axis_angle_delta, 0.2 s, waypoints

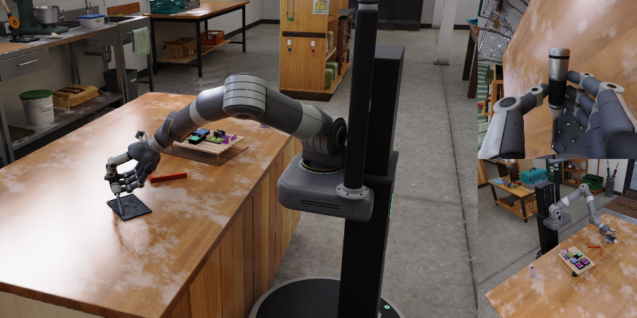R 700 199 70, 71 28 -64, -34 -66 -67, 28, tips 0 -27 176, 30 24 177, 0 24 178, -30 24 177. Base. Camera -206 1396 751, 34 -86 -39, -93 -36 -2

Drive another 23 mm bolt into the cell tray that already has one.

position: -0.2 0.1 -0.1; rotation: 0.63 -0.67 0.40 8.6; gripper: 1.3; thumb: 0.0 2.6 -1.1; index: 0.0 -1.4 -0.4; middle: 0.0 -1.3 -0.4; ring: 0.0 -1.6 -0.6
base: 0.0 0.0 0.0
